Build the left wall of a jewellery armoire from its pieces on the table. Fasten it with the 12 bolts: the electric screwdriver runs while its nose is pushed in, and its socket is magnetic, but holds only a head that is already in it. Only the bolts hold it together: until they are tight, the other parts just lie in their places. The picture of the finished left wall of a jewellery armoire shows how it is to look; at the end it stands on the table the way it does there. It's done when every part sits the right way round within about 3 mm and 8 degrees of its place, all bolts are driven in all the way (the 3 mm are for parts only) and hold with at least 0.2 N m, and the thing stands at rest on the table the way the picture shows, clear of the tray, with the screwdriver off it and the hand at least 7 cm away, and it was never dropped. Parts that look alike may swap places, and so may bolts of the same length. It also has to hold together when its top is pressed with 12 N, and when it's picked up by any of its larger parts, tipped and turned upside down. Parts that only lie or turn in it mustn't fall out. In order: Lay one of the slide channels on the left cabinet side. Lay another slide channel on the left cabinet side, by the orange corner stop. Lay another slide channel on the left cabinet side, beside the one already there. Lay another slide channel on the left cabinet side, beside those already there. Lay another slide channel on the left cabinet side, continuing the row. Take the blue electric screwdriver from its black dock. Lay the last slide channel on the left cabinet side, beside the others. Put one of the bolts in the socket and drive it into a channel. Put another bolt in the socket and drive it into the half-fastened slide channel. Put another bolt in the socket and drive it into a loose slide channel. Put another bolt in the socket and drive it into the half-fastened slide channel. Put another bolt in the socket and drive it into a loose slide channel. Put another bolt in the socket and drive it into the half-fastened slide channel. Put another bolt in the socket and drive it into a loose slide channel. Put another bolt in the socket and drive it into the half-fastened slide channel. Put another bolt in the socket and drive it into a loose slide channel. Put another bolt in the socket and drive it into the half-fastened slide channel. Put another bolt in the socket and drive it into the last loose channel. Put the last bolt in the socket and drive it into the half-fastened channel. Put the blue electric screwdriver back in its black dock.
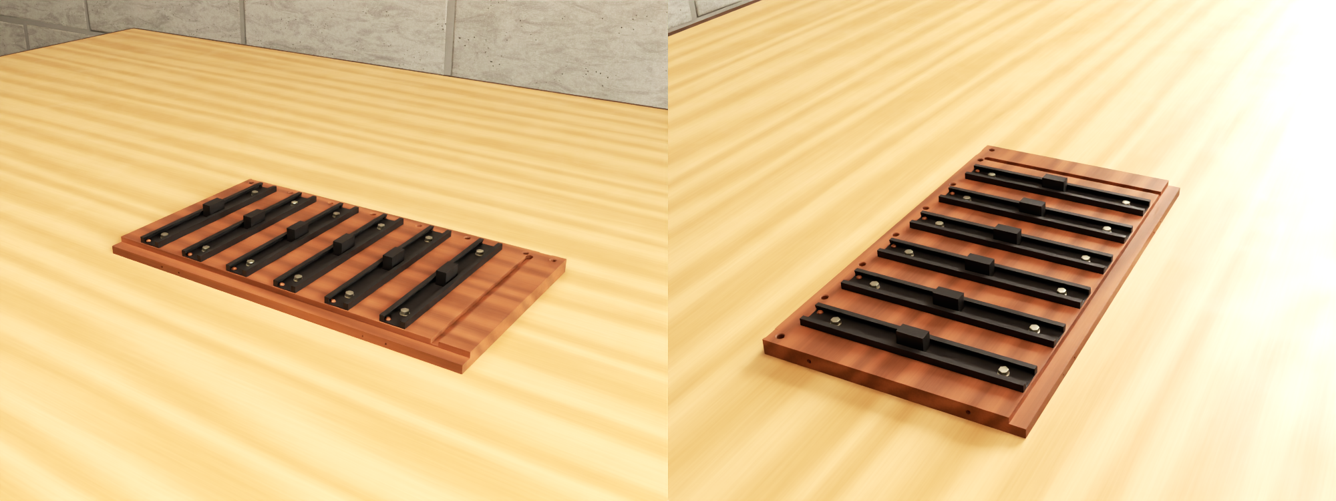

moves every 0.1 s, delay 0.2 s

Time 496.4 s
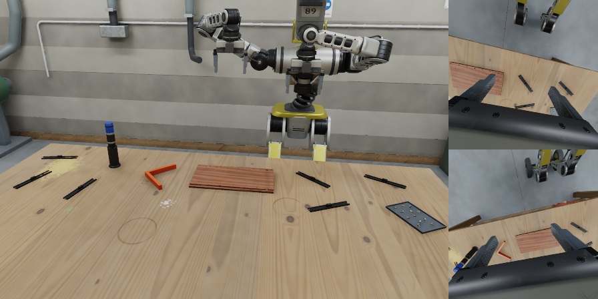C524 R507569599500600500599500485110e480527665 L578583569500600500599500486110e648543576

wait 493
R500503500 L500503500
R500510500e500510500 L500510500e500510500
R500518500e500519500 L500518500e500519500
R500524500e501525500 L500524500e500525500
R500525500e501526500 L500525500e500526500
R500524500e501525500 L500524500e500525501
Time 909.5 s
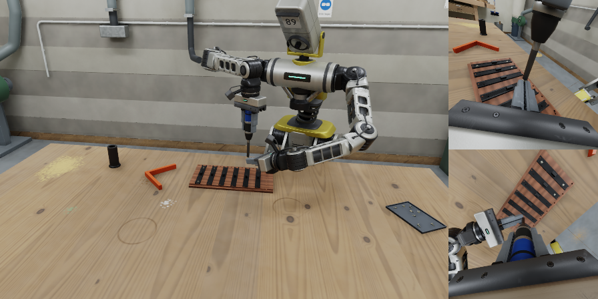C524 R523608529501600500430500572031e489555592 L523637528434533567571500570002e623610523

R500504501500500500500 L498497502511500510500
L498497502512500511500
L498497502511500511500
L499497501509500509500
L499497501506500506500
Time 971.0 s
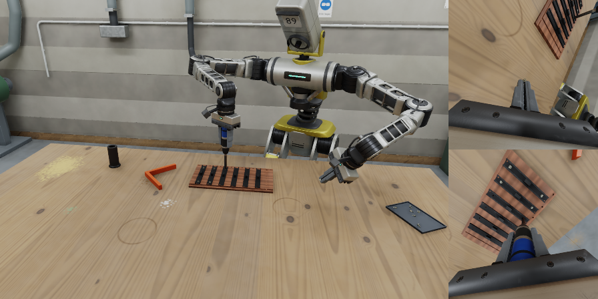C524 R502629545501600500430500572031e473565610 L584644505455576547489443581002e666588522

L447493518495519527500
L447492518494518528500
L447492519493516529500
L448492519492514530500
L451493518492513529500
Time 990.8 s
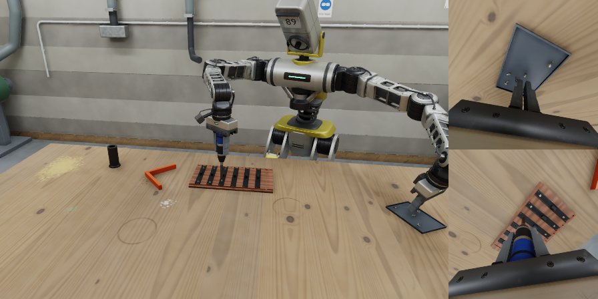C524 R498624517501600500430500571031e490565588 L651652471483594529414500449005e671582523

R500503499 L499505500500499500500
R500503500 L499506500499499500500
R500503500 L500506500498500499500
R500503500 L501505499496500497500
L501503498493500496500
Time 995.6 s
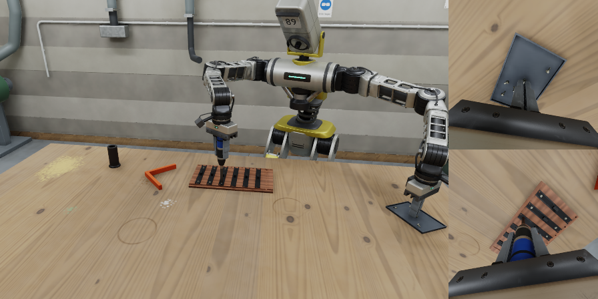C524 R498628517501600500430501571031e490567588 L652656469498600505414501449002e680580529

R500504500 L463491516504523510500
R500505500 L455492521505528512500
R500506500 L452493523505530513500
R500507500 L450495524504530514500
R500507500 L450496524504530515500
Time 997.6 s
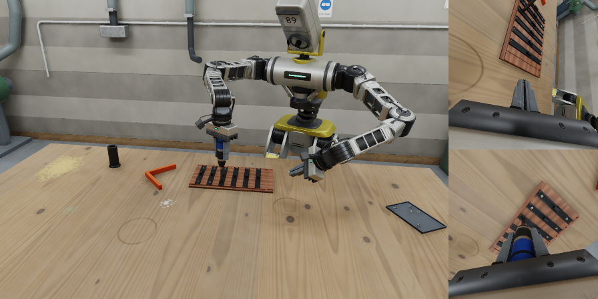C524 R498629517501600500430500571031e490568588 L558641512444561556518443580002e649596518

L453493522489514529500
L456493521490513527500
L459494520491512525500
L469496515493509519500
L480498509495506513500
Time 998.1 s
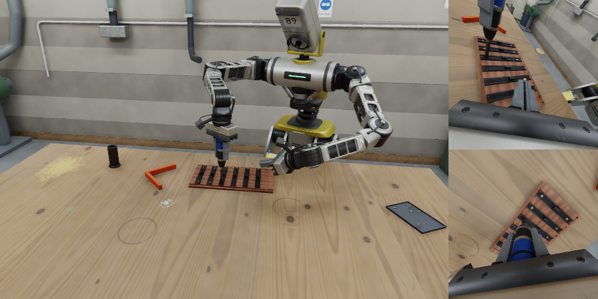C524 R498629517501600500430500571031e490568588 L533637524435541564562480576002e632606521

L490499504497503507500
hold
hold
hold
hold
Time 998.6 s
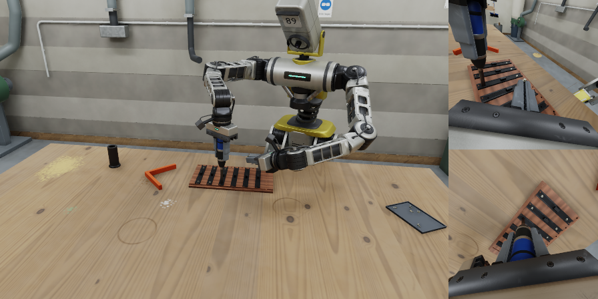C524 R498629517501600500430500571031e490568588 L523636528434532568572500570002e623610523

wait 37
R499503500
R499502502497500501500
R500501506493500501500
R500501510489501502500
R500502514485501502500
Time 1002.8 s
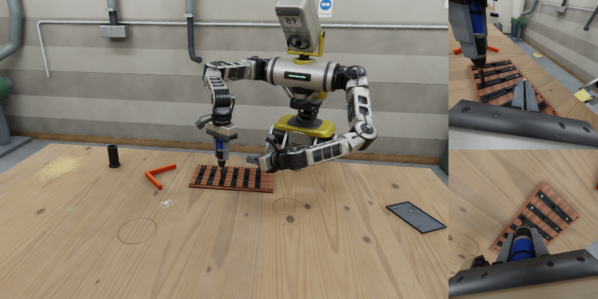C524 R498629517500600499430501571031e489567589 L523636528434532568572500570002e623610523

R501504516482500502500
R501505517481500503500
R501504516483500503500
R501503514485500502500
R501497510489500501500
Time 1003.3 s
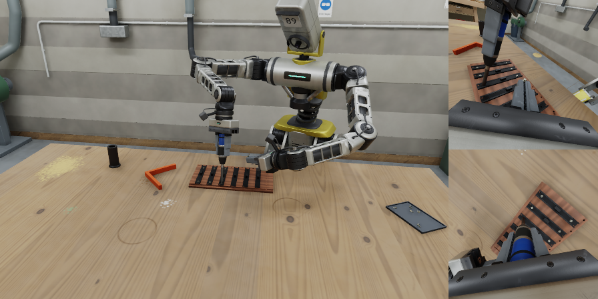C524 R499630524497596471430519569031e475566606 L523636528434532568572500570002e623610523

R501489507494500501500
R505480503499500500500
R510474501504500499500
R519468500510500499500
R528465501515500498500
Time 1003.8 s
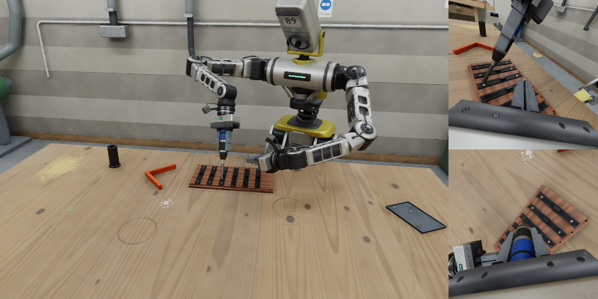C524 R500626529495589455429528565031e470566616 L523636528434532568572500570002e623610523

R534463501519500498500
R536463501520500498500
R534468500519500498500
R529476500516500498500
R520486500511500498500
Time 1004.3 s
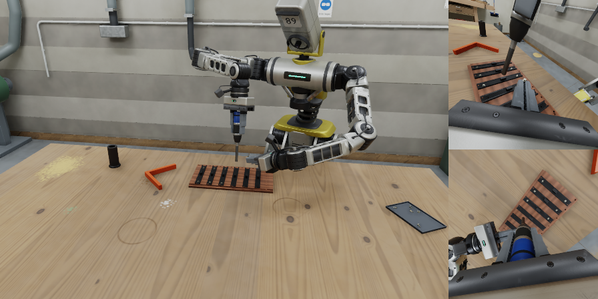C524 R515608530498598482430512570031e480555602 L523636528434532568572500570002e623610523

R511494500506500499500
R504499500
hold
hold
hold
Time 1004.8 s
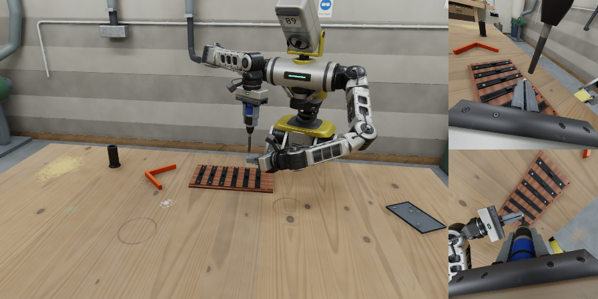C524 R524602530500600500430500571031e489551593 L523636528434532568572500570002e623610523

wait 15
R500501500
R499503499
R498505498
R497505498
R498506499
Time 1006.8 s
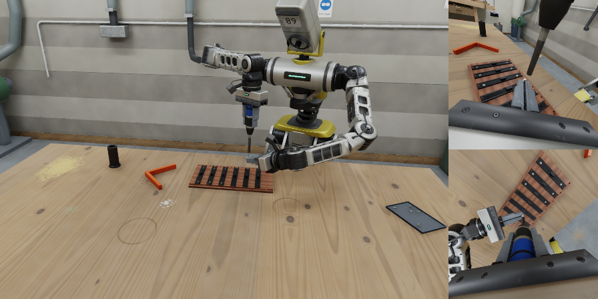C524 R524603529500600499430501571031e489552593 L523636528434532568572500570002e623610523

R499506499 L500499500
R500505500
R500503500
R500503500
R500504500
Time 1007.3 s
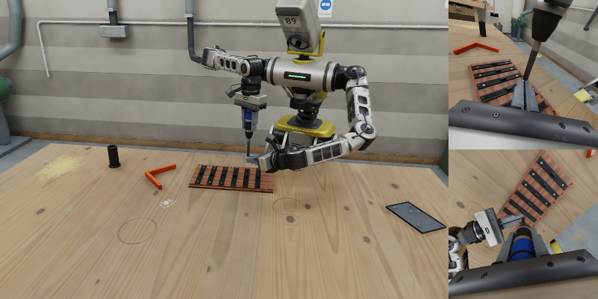C524 R523606529500600500430500571031e489553592 L523636528434532568572500570002e623610523

R500504500
R500505500
R500505500
R500505500 L499497500501500501500
R500505500 L499497500503500503500
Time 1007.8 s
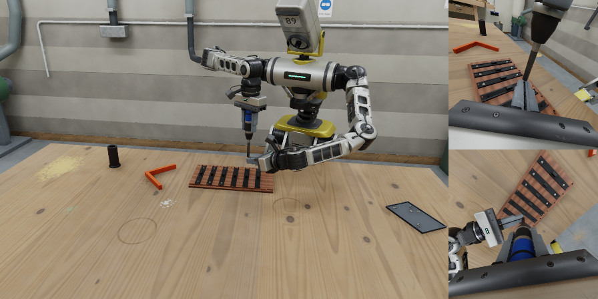C524 R523607529500600499430501571031e488554592 L523637528434533568572500570002e623610523

L499497501505500505500
L499497502508500508500
L498497502510500510500
L497497502512500511500
L497497503511500511500
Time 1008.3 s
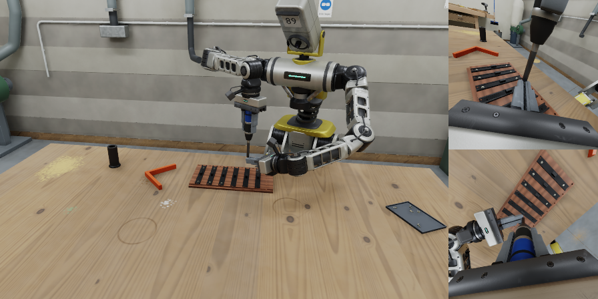C524 R523608529500600500430500571031e488554592 L523636528432522570572500570002e622612525

L498497502508500508500
L499497501505500505500
R501501500
R501499501 L500498501
R501498501
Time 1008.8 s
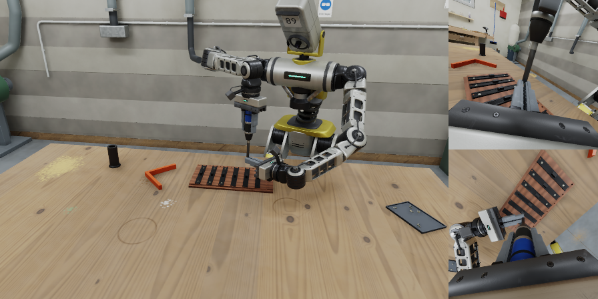C524 R523608529500600500430500571031e488554592 L522636529430503572572500570002e618617530

R500499500
R500500500
hold
hold
hold
hold
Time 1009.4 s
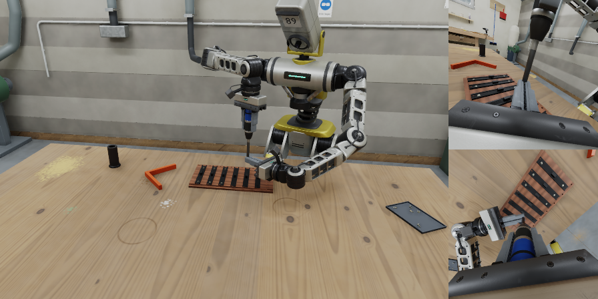C524 R523607529500600499430500571031e488554592 L522636529430502572572500570002e618617530

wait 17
L500500500501500500515
L500500500501500500507
hold
hold
hold
R501498500 L503501497
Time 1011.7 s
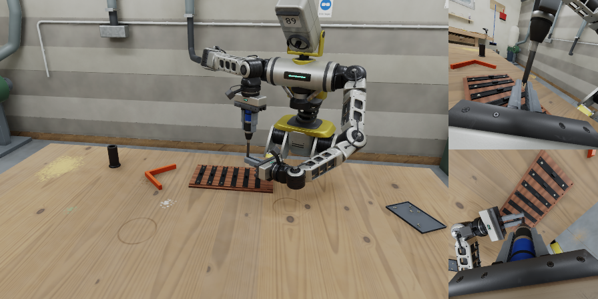C524 R523607529500600499430500571031e488554592 L522635529430502572572500570009e618617530

L507501494499500500500
R498499503 L514501487498500499500
R496501506 L521501482497501498500
R492507512 L532503478493502496500
R488514518 L540505476489502493500
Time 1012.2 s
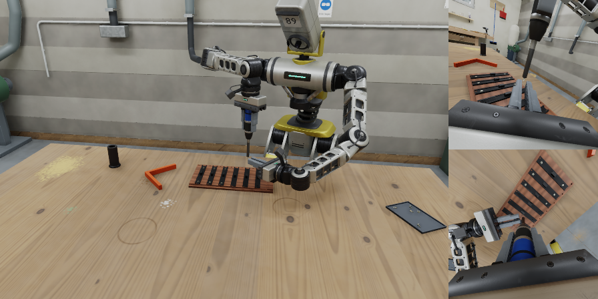C524 R522607529500600500430500571031e488554593 L526636525431504572572500569008e619617529

R484521523501500499500 L544507475486503491500
R482525526e480509522 L546508475485504491500
R484525523 L547508474485504490500
R489521517 L548506473484504490500
R494516510 L548507473484504490500
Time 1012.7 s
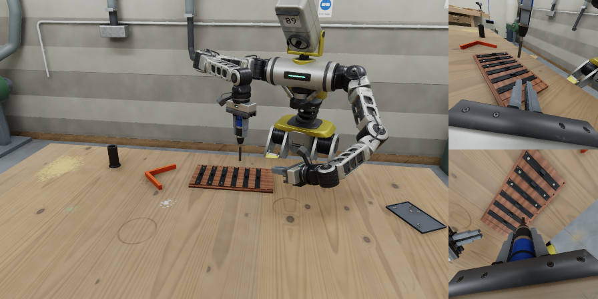C524 R515617540501600500430501571031e479557601 L548639513436529571576505565008e633610523

R498511504 L548507472484504490500
R500506501 L548507472485504490500
R500503500 L548507471485504490500
R500501500 L548508471484504490500e520481496
L549507471484504490500
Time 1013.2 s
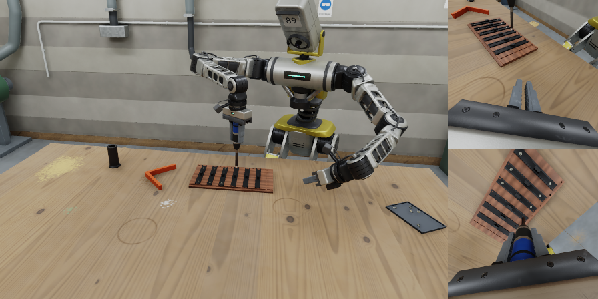C524 R513624544501600500430501571031e476561605 L574643498449559563581508558008e646600519

L549507472484504490500
L549506471484504490500
L549506470484504490500
L549506469485503490500
L549506470485503490500
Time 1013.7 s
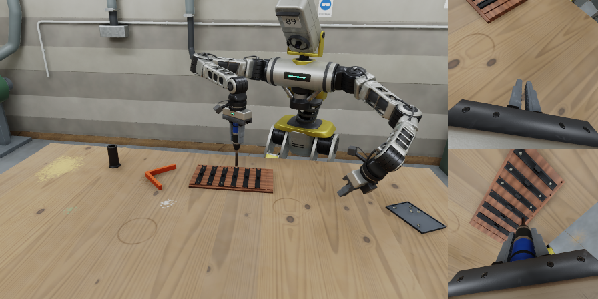C524 R513624544501600500430501571031e476562605 L600646483467583544586508550008e656592519

L549504470484504490500
L549504470484504490500
L550505469484504490500
L550504469484503490500
L548504471484503490500
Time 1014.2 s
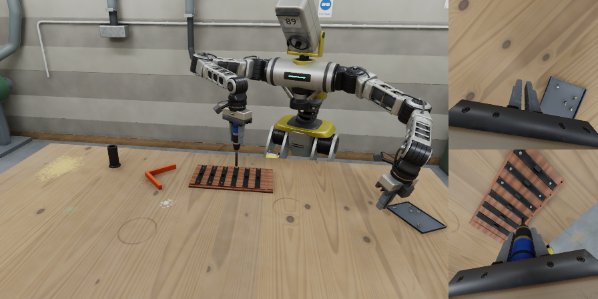C524 R513624544501600500430501571031e476562605 L627649467485597520591505542008e664587520

L541506475486503491500
L533508479489503493500
L520507486493502496500
L511506493496501498500
hold
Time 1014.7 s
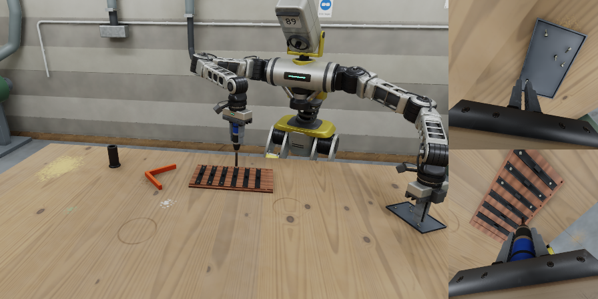C524 R513624544501600500430501571031e476562605 L649652454501600497593500536008e669586523

hold
hold
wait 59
L500500500500500500503
R500501499 L500500500500500500503
R500502499 L500500500500500500496
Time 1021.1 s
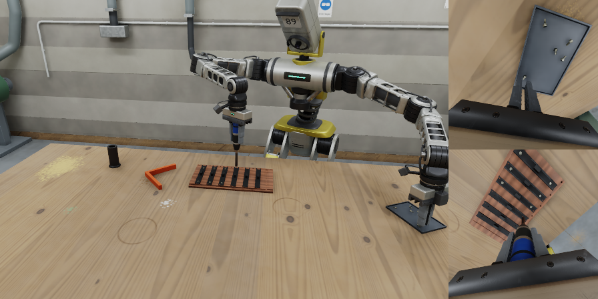C524 R513624544501600500430501571031e476562605 L650653453502600495593500535008e670586523

R501503499
R501503500
R500504500
hold
R499501499
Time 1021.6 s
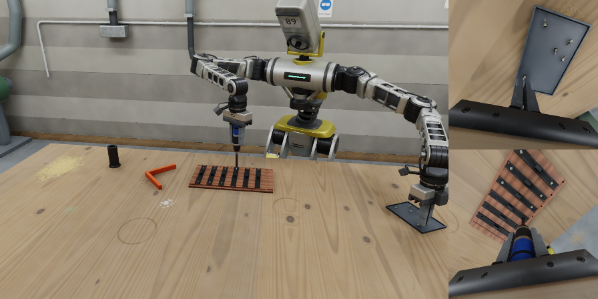C524 R513626543501600500430501571031e476562605 L650653453502600495593500536004e670586523

R500500499
R502500500
R501499501
R500499502
R499499501
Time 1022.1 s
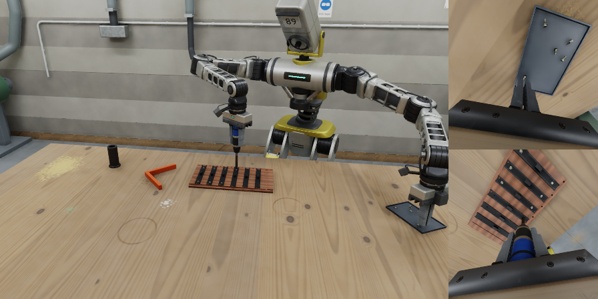C524 R513627543501600500430500571031e476563605 L650653453502600495593500535004e670586523

R498499499
R499499498
R501499498
R503499499
R502499501
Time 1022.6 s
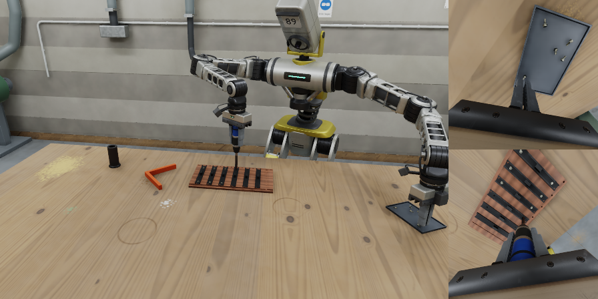C524 R512627543501600500430501571031e476563605 L650653453502600495593500535004e670586523

R500500503 L500501500
R498500502 L500502500500501500500
R498500500 L500504500500503500500
R499499498 L500506500500503500500
R500500498 L500507500500502500500
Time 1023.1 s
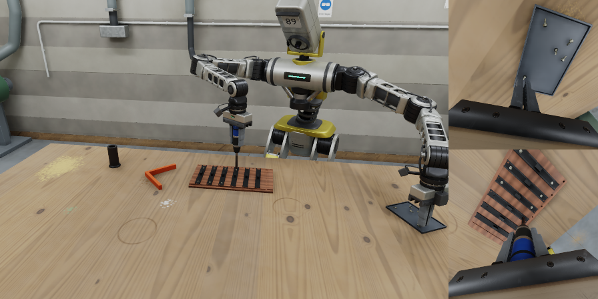C524 R513627544501600500430501571031e476563605 L650654453502600495594500535004e670586523

R501500500 L499505501500502500500
R501501501 L499504502
L499503502
L500502501
hold
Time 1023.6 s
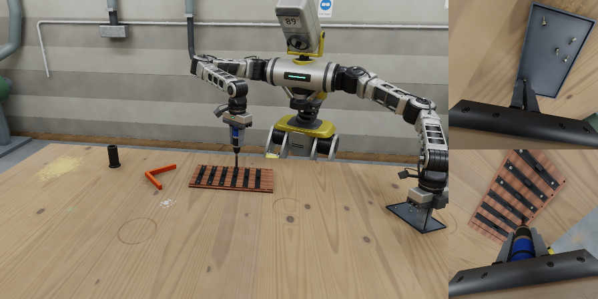C524 R513628543501600500430500571031e476563605 L650656453502600495595500531004e670587523

L500502500
hold
L500502500500500500497
hold
hold
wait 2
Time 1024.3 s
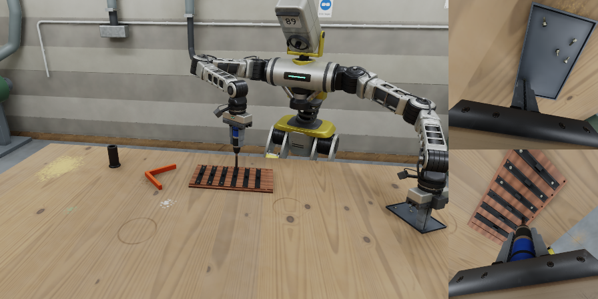C524 R513628543501600500430501571031e476563605 L650657453502600495595500531002e670587523

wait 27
L500500501
L500496501
R500500500 L496491503502499501500
R500501500 L488486508504498502500
R500503500 L476486515507498504500
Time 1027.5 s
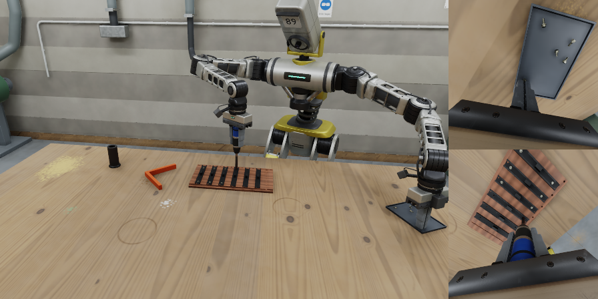C524 R513628543501600500430500571031e476563605 L650656454502600495595500531002e670587524

R500504500 L465489522509497505500
R500505500 L456493527512496507500
R500506500 L452494529513496508500
R500507500 L451495530514496508500e488501495
R500507500 L452495530514495508500
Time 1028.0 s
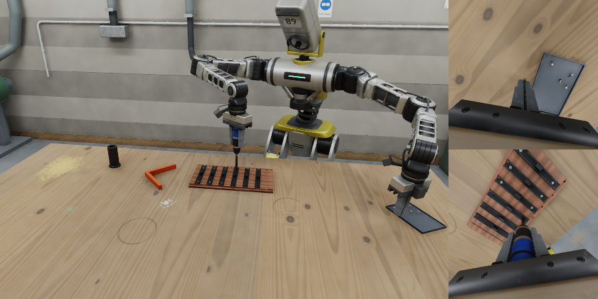C524 R513628543501600500430500571031e476563605 L633650464492599510593503537002e669586523

L452494530514495508500
R500506500 L452494530514495508500
L451494529514496508500
R500506500 L451494528513496508500
L452494528513495508500
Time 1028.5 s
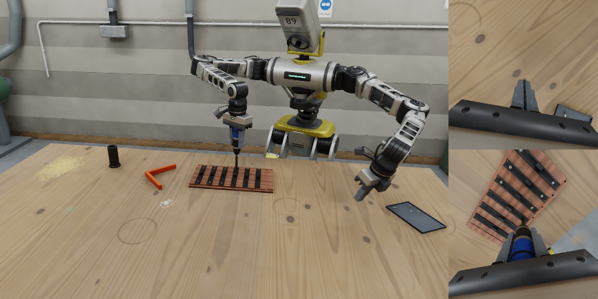C524 R513629543501600500430500571031e476564604 L607647480476591533588506546002e662588520

L452494529513495509500
L452494529514495509500
L451493529514496508500
L451493528513496508500
L452493528513495508500
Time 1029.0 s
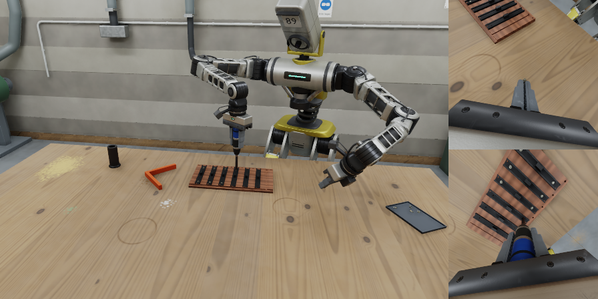C524 R513629543501600500430500571031e476564604 L581643495460576551583507555002e654594519

L453493528514495508500
L452493528513495508500
L452493528513495508500e479513503
L452493528513495508500
L455493526513496508500
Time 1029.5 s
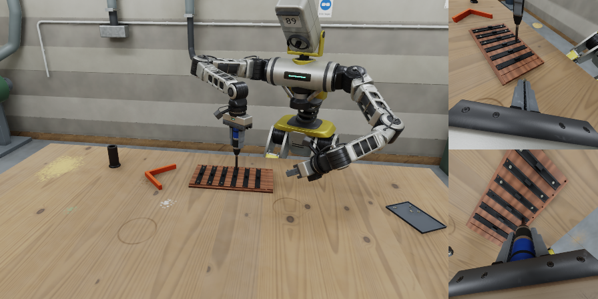C524 R513629543501600500430500571031e476564604 L555640510445555563577505563002e643601519

L458493523512496507500
L466494518509496506500
L477496512506497504500
L488498506504498502500
L495500502
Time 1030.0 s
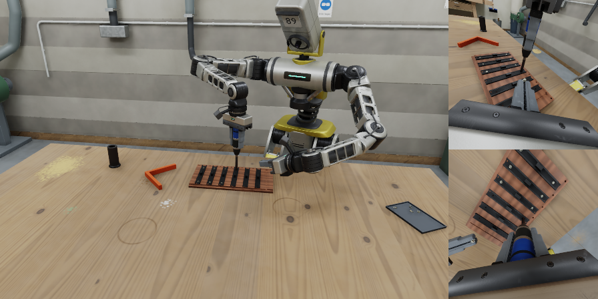C524 R513629543501600500430500571031e476564604 L535636521436536568573501569002e631608522

L499500500
hold
hold
hold
hold
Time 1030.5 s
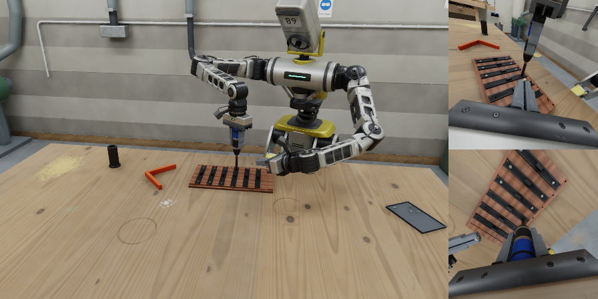C524 R513629543501600500430500571032e476564604 L532636523434532568571500570002e629610523

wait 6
L499501500
L493501504
R500503499 L486500509
R499502497503501499500 L481500512
R499501494506501499500 L480500513
R499501491510500499500 L485501509
R498502487513500498500
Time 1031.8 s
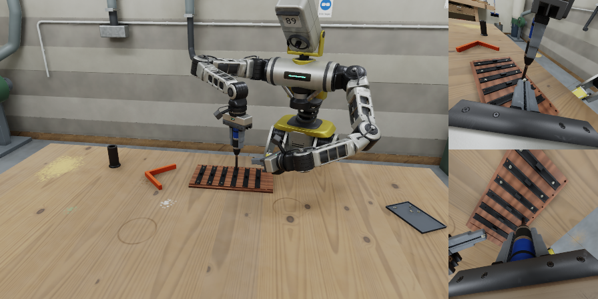C524 R513629543501600502430499572032e477564603 L527636526434532568572500570002e626610523

R497504485516500498500
R497505484517500498500
R498505484517500498500
R498505485515500498500
R498501488512500499500
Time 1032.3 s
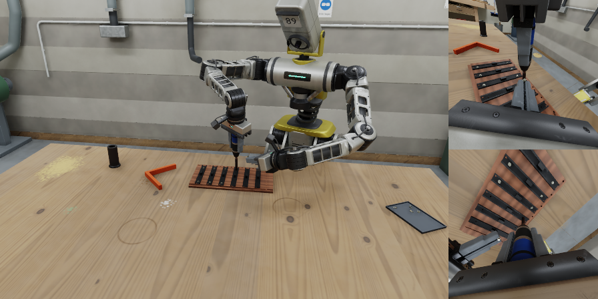C524 R512629536505596528430483569032e489567589 L523636528434532568571500570002e623610524

R499495492508500499500
R501485496503500500500
R504477499498500501500
R508469499491500501500
R513464499485500502500
